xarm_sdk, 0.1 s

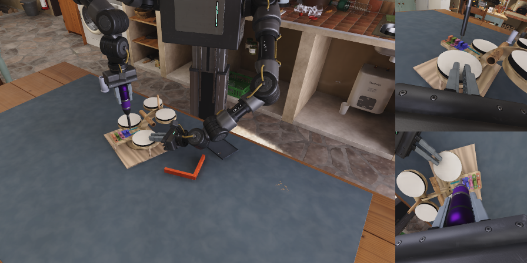R 497 -199 260, 0 0 -100, 77 -64 0, 35. L 497 -97 91, -8 -97 -23, -100 8 0, 8. Camera 1305 314 823, -76 -20 -62, -26 96 0
right.set_servo_cartesian([496.8, -198.6, 259.7, -179.8, 0.1, 50.4])
right.set_gripper_position(268)
left.set_servo_cartesian([497.4, -97.2, 90.9, 179.8, -76.8, -94.5])
left.set_gripper_position(66)

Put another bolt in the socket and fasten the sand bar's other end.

right.set_servo_cartesian([496.2, -218.6, 248.7, -179.8, 0.2, 50.5])
right.set_gripper_position(192)
left.set_servo_cartesian([496.4, -97.4, 88.3, 179.9, -76.8, -94.6])
left.set_gripper_position(71)
